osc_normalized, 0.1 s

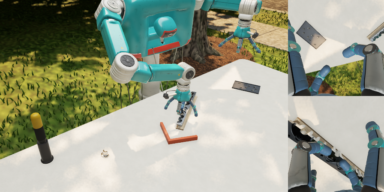R 368 -96 34, 0 0 -100, -52 86 0, 26, tips 0 -20 111, 75 0 122, 0 19 111, -75 0 122. L 378 270 263, 1 0 -100, 48 -88 0, 37, tips 0 25 111, 95 0 110, 0 -25 111, -96 0 109. Base. Camera 1056 -825 734, -68 50 -53, 59 81 0

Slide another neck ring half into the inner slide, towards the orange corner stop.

[0.013, 0.008, 0.002, 0.000, 0.000, 0.000, 0.83, 0.000, 0.000, 0.000, 0.000, 0.000, 0.000, 0.000, 0.000, 0.000, 0.000, 0.000, 0.000, 0.000, 0.000, 0.000, 0.000, 0.000, 0.000, 0.42, 0.000, 0.000, 0.000, 0.000, 0.000, 0.000, 0.000, 0.000, 0.000, 0.000, 0.000, 0.000, 0.000, 0.000, 0.000]
